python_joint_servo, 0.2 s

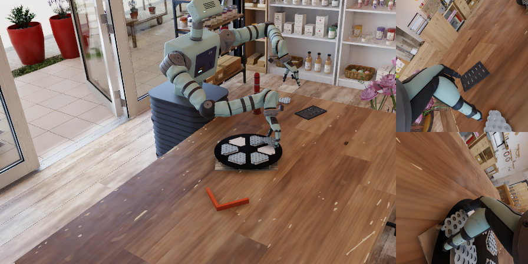R joints 64 27 -40 74 61 -128 116, 626 -191 40, -15 -14 -98, 79 -61 -3, 81, tips 13 -8 104, 17 86 105, 4 87 105. L joints 63 85 -52 125 80 -71 74, 504 262 146, 0 0 -100, -99 17 0, 61, tips 13 11 103, 13 -89 104, 5 -36 62. Torso joints 184. Base. Camera 1378 -1670 1007, -55 68 -48, 80 60 -7
right.servo_j([1.125, 0.465, -0.705, 1.283, 1.061, -2.240, 2.032])
right.gripper.move(0.081)
right.move_thumb(0.013, -0.008, 0.104)
right.move_index(0.017, 0.086, 0.105)
right.move_middle(0.004, 0.087, 0.105)
left.servo_j([1.099, 1.485, -0.915, 2.181, 1.388, -1.243, 1.300])
left.gripper.move(0.061)
left.move_thumb(0.013, 0.011, 0.103)
left.move_index(0.013, -0.089, 0.104)
left.move_middle(0.005, -0.036, 0.062)
torso.move(0.184)
base.move(0.000, 0.000, 0.000)

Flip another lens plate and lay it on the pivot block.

right.servo_j([1.125, 0.464, -0.703, 1.283, 1.064, -2.242, 2.033])
right.gripper.move(0.080)
right.move_index(0.017, 0.088, 0.104)
left.servo_j([1.099, 1.486, -0.915, 2.182, 1.389, -1.243, 1.300])
left.move_thumb(0.013, 0.011, 0.104)
left.move_index(0.013, -0.088, 0.104)
